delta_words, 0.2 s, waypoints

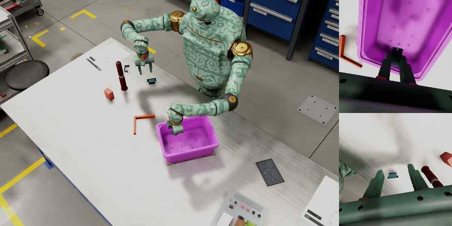R -216 1268 1401, 0 100 0, -96 0 -28, 52. L -47 1343 1003, -7 98 18, 28 19 -94, 18. Base. Camera 1521, -4 76 64, 100 6 0

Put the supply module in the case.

R right 0 L right 11 down 28 near 20 tipnear 8 cw 3 tipright 3 close 9
